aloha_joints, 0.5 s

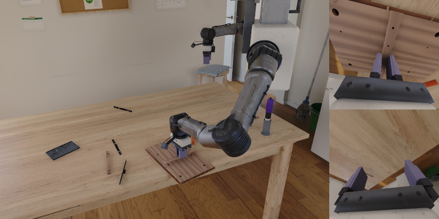R joints 147 88 -148 134 91 -89 45, 329 -400 309, 0 0 -100, 0 -100 0, 94. L joints 27 61 -59 115 56 -79 96, 367 320 48, -2 -1 -100, 73 -69 0, 15. Torso joints 542. Base. Camera 160 1301 763, 25 -87 -43, -97 -25 -4
[0.472, 1.057, -1.021, 2.013, 0.970, -1.379, 1.681, 0.16, 2.568, 1.543, -2.575, 2.344, 1.582, -1.549, 0.785, 1.00, 0.542, 0.000, 0.000, 0.000]

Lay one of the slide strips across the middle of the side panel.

[0.480, 1.066, -1.013, 2.031, 0.982, -1.395, 1.687, 0.00, 2.568, 1.544, -2.574, 2.343, 1.582, -1.549, 0.785, 1.00, 0.542, 0.000, 0.000, 0.000]
